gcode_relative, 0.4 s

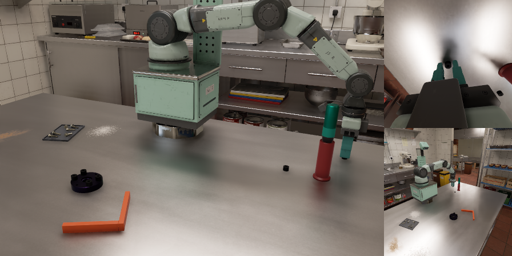R -3 597 23, 0 -1 -100, 100 0 0, 24. Camera 1084 568 480, -84 -40 -36, -42 91 0

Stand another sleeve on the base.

G91 G1 X0.0 Y-0.3 Z-6.6
